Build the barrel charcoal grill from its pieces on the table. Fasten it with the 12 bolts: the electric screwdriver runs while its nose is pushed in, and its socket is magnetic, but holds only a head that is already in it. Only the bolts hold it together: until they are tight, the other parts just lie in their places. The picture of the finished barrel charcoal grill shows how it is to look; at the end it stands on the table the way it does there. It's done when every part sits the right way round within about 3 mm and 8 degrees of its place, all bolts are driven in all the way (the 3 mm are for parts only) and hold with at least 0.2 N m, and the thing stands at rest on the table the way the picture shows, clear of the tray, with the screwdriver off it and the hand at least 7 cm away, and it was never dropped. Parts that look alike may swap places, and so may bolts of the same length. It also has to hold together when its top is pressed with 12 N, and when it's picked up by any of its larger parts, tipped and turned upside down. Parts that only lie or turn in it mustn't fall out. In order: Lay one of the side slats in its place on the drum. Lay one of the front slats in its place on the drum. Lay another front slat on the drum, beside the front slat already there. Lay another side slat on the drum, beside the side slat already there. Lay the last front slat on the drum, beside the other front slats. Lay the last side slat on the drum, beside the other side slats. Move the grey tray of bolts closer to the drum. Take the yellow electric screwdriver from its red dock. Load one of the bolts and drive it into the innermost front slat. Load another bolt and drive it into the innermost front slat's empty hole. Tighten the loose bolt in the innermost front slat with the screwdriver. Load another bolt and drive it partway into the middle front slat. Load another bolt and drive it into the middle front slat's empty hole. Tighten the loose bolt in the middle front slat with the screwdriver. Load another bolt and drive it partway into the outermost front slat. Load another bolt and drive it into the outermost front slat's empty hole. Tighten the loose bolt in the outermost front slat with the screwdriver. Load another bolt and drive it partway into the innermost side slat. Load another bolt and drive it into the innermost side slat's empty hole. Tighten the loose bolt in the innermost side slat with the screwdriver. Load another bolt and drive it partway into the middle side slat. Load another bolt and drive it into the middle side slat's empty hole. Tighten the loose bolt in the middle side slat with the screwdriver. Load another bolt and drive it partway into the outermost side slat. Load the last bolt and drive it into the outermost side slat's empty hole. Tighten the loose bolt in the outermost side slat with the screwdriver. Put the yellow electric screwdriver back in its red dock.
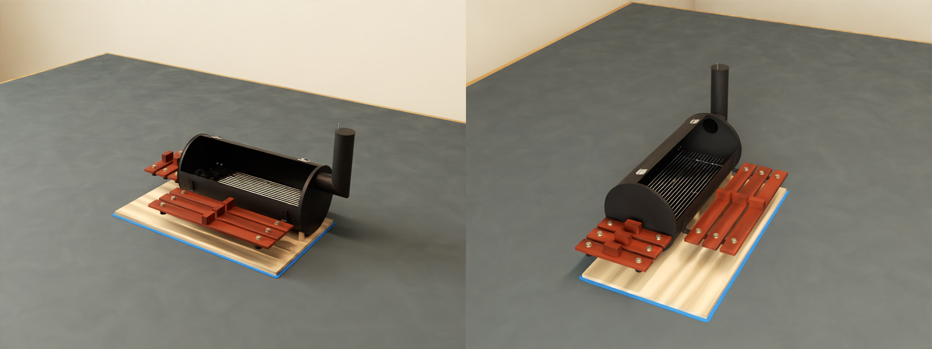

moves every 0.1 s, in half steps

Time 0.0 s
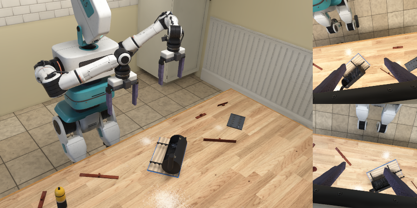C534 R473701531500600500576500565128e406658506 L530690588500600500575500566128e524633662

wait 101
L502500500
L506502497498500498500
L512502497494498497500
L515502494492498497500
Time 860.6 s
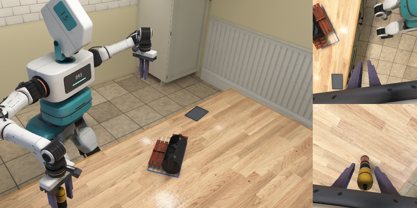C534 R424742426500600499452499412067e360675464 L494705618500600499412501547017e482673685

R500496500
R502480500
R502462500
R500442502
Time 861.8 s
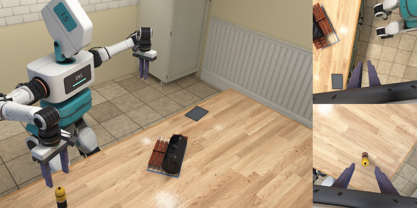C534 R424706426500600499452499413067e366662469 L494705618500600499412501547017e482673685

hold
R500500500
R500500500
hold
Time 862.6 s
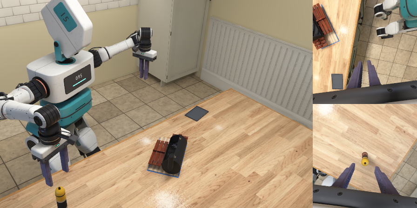C534 R424705426500600499452499412067e367662469 L494705618500600499412501547017e482673685

done
